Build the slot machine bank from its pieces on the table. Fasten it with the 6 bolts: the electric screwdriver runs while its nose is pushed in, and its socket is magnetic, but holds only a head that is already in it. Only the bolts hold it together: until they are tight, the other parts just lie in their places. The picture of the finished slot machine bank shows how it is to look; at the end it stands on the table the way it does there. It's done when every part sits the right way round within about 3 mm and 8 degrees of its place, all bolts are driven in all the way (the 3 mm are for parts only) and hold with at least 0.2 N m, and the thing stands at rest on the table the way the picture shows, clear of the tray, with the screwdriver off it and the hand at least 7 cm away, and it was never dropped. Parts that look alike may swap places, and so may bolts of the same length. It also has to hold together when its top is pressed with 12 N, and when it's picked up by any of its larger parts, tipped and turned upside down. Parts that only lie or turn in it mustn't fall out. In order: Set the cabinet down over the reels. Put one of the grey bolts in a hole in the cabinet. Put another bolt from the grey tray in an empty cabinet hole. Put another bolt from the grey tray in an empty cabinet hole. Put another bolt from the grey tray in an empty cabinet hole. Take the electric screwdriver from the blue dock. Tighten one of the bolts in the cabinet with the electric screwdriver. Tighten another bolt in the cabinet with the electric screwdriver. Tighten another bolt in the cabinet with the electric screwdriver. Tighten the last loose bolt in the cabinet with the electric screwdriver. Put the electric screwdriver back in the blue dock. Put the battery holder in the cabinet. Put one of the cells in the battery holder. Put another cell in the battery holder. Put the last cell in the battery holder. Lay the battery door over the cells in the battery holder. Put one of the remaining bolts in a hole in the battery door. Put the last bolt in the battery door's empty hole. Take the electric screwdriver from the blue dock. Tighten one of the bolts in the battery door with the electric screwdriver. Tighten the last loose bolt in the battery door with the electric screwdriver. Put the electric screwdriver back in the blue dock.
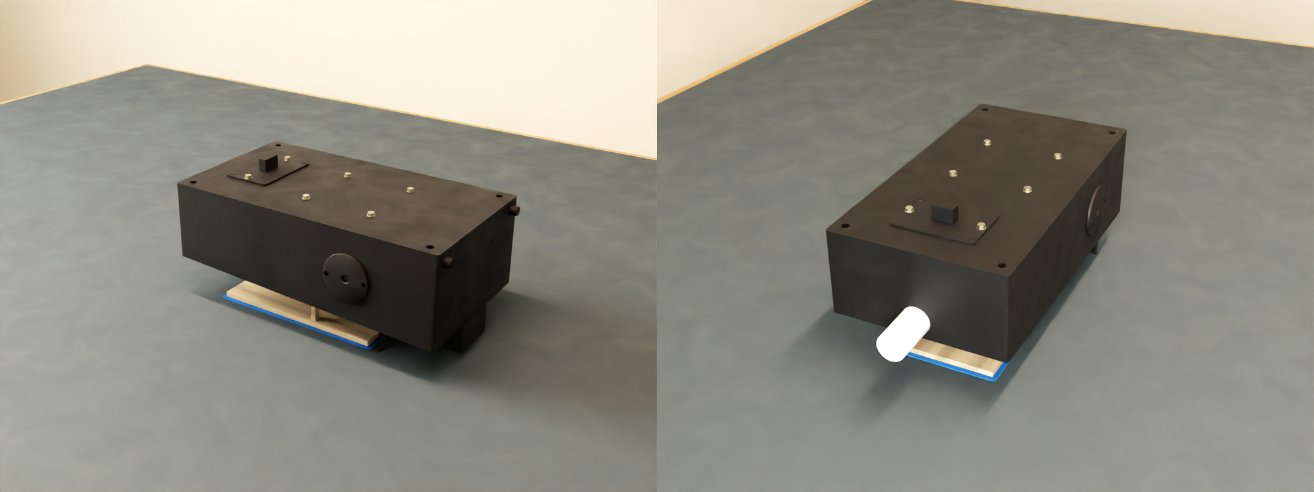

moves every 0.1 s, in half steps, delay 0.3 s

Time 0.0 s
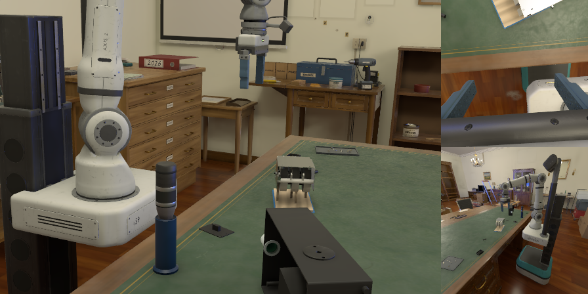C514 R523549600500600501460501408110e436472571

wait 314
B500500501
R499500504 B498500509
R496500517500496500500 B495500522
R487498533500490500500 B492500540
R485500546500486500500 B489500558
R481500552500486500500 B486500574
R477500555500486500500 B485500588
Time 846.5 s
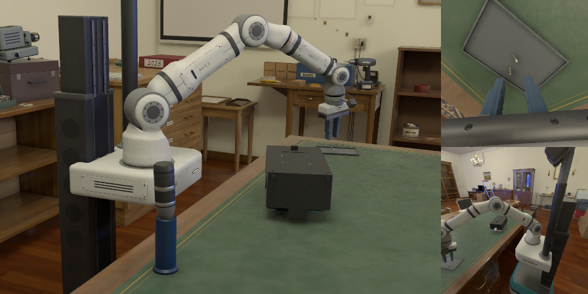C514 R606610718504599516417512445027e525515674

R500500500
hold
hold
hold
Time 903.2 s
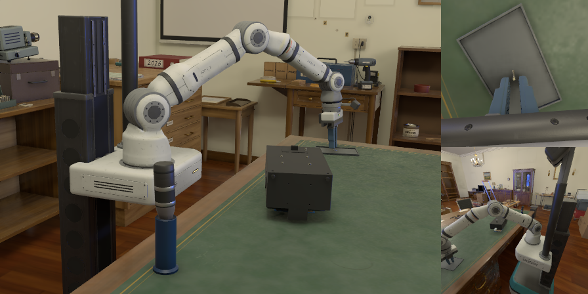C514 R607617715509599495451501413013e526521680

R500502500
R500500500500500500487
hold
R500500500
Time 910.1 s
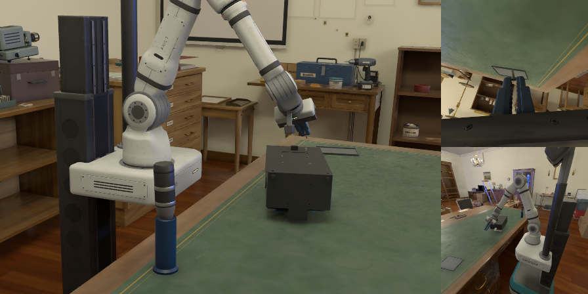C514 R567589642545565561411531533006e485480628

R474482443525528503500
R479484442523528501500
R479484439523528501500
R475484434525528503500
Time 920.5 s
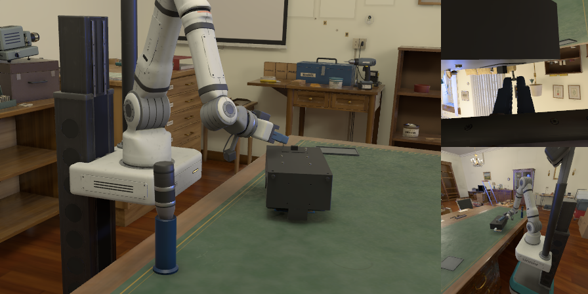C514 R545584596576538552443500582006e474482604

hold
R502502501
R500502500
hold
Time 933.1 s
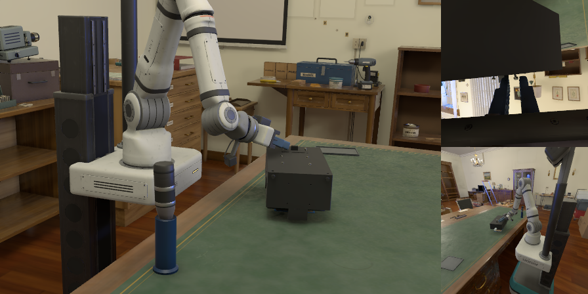C514 R545587596576538553443500582013e475483602

R464460443495498504500
R453464424490494508500
R450470417485492511506
R449476412480488515500
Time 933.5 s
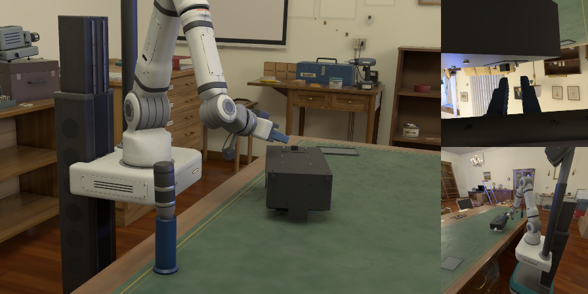C514 R543582593576539552443501582017e472481605

R449478409476486517506
R447482408474484521500
R444486408471484521505
R448492406471486521500
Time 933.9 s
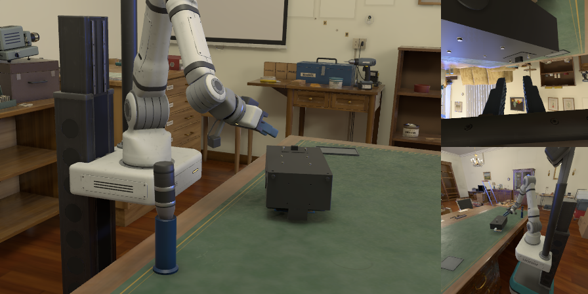C514 R532575576569550552438504578023e465480606

R453494407472486520506
R454490408474484521500
R454486408472484522505
R450486403471484521500
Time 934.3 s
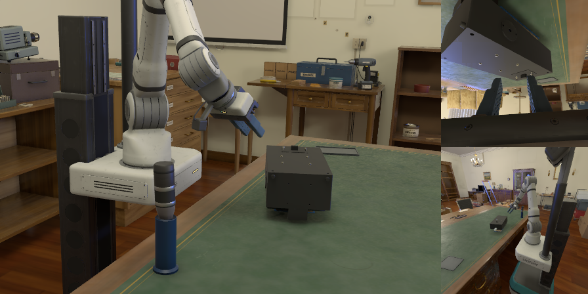C514 R519571554553571546428509569039e462481601

R447486400471484521506
R446488402471484521500
R448490403471484521506
R446490405472486520500
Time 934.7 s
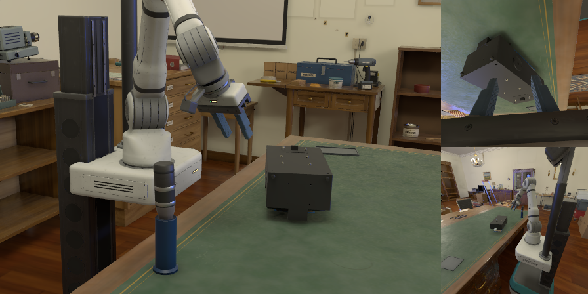C514 R509569537538585537420509560046e462483597

R446486405472486520505
R449486404471484521500
R452488404472484520503
R451492401477488516500
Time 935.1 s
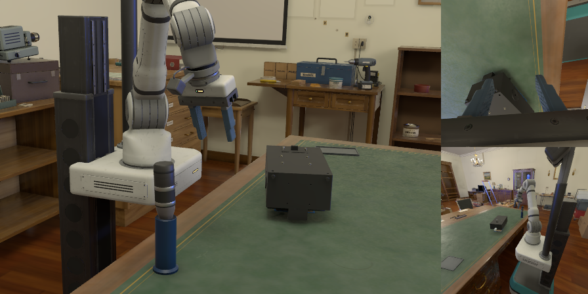C514 R497566517520595522413507549058e462486591

R449496402482490512500
R455500411489494509500
R463504423494496505500
R474508446
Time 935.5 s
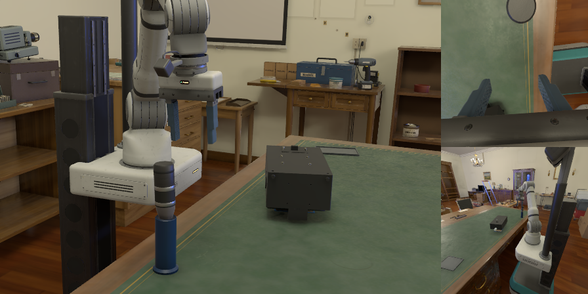C514 R485563497505600506408503539066e462491583

R483512469
R493508485
hold
hold
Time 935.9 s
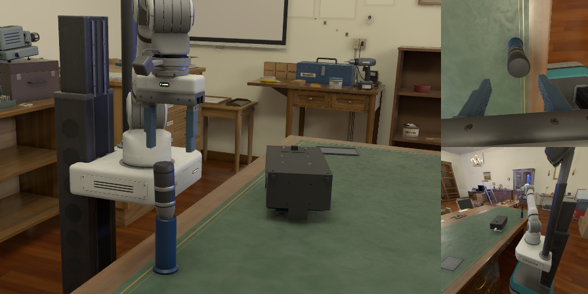C514 R476564480501600501407501536066e461501571

hold
hold
hold
hold
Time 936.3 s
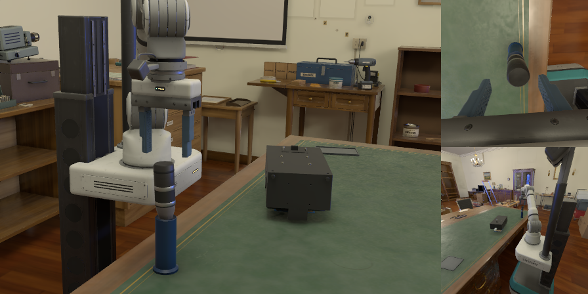C514 R475564479501600500407501536066e461501571

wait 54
R500502500
R496514502
R493530503500500500493
R495550504
R498568503499500502489
R501572503
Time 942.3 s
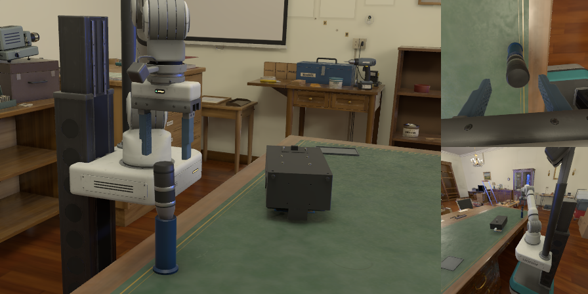C514 R475567479501600500407501536066e460501571

R499566502
R499548502
R499532502
R499516502
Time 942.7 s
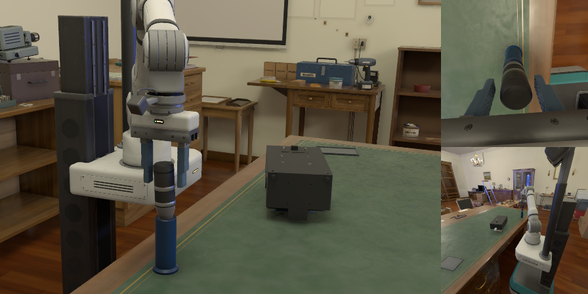C514 R475580480500600500407500536055e461502570

hold
R500502500
R500500500500500500460
R500500500500500500460
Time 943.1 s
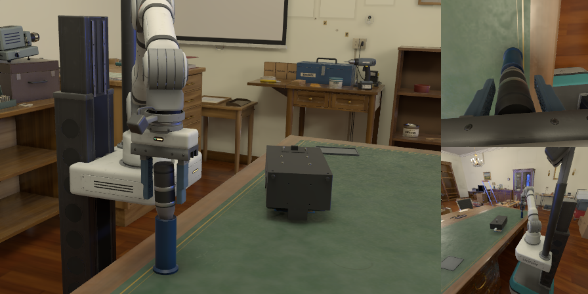C514 R474586480500600500407500536055e461503569

R498500499500500500460
R500500500500500500460
R497500501500500500490
R493498503500500500490
R493498503502500501490
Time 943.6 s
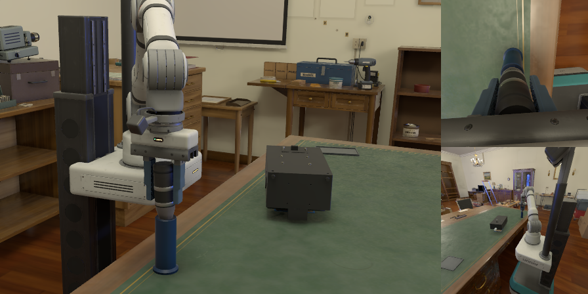C514 R475587480500600500407500536041e461503569

R494498501501500503490
hold
hold
hold
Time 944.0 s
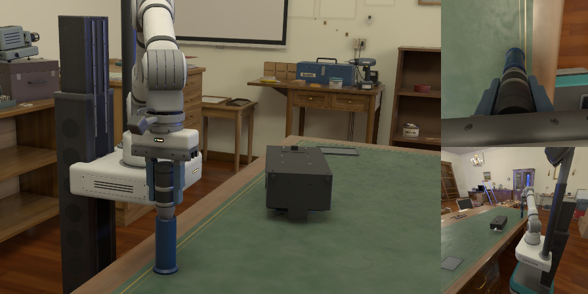C514 R475587480502600499407502536038e461503569

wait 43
R494492501
R494476501
R497452501
R501424498
R504406498
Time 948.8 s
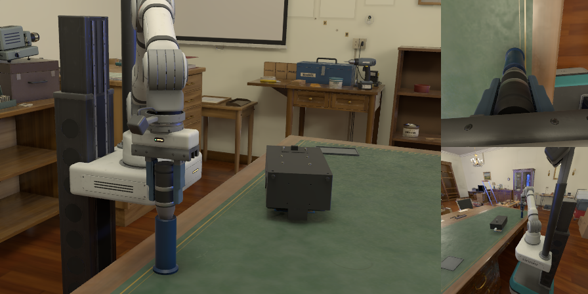C514 R475586480501600499407501536038e461503569

R502398501
R508402513
R524418536
R541440560500496500500
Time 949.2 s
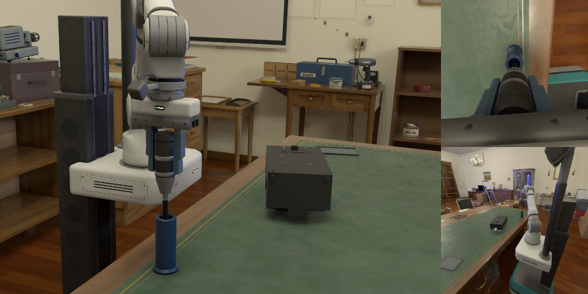C514 R475570480500600499407500536038e461501571

R556462575500490500500
R561478581503486499500
R561484584503482499500
R560486585500478500500
